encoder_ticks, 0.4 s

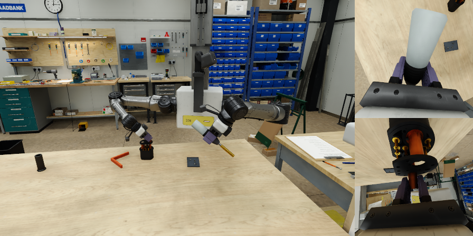R joints 51 97 -65 140 126 -71 -86, 223 -307 144, -34 58 -74, -87 -49 1, 20. L joints 101 33 -83 81 -56 81 -49, 574 92 329, -10 -57 -82, -98 18 0, 37. Torso joints 225. Base. Camera 1397 116 689, -93 -18 -32, -19 98 -1
2630,3151,1310,3642,3478,1238,1066,20,3198,2421,1099,2972,1412,2964,1488,37,225,0,0,2048

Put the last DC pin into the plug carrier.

2617,3145,1298,3638,3462,1251,1057,0,3198,2421,1100,2971,1413,2965,1487,0,225,0,0,2048
